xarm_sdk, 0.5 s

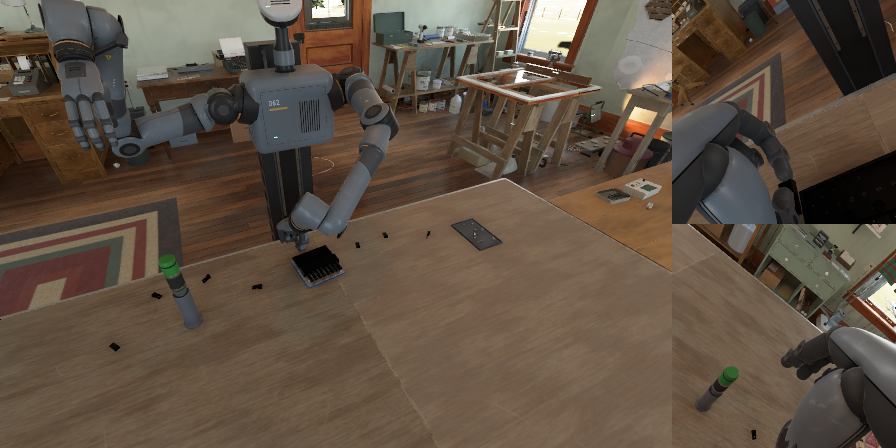R 375 -476 467, 0 0 -100, 100 0 0, 96, tips 17 -13 122, 29 106 123, 6 107 125, -18 107 121. L 441 -119 75, 0 0 -100, 95 32 0, 0, tips 17 -34 108, 25 -55 110, 6 -45 63, -14 -42 56. Base. Camera 1181 -288 722, -74 30 -60, 38 92 -2
right.set_servo_cartesian([375.3, -475.6, 467.2, -179.8, 0.1, 89.8])
right.set_gripper_position(850)
right.move_thumb(16.8, -12.7, 122.0)
right.move_index(29.1, 106.0, 123.5)
right.move_middle(5.6, 106.9, 124.6)
right.move_ring(-18.0, 106.8, 121.1)
left.set_servo_cartesian([441.1, -119.1, 74.8, -179.7, 0.0, 108.4])
left.set_gripper_position(0)
left.move_thumb(17.0, -33.5, 108.0)
left.move_index(24.6, -54.8, 109.5)
left.move_middle(5.6, -45.3, 63.3)
left.move_ring(-13.5, -42.5, 56.4)
base.move(0.0, 0.0, 0.0)

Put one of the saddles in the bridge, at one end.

right.set_servo_cartesian([375.2, -475.6, 467.2, -179.8, 0.1, 89.8])
right.move_thumb(16.8, -12.6, 122.0)
right.move_index(29.1, 105.9, 123.5)
left.set_servo_cartesian([441.7, -122.1, 38.8, -179.7, 0.0, 108.4])
left.move_thumb(18.2, -40.8, 104.5)
left.move_index(24.6, -48.7, 106.4)
left.move_middle(5.6, -45.3, 63.2)
left.move_ring(-13.4, -42.4, 56.7)
base.move(0.1, 0.0, 0.0)
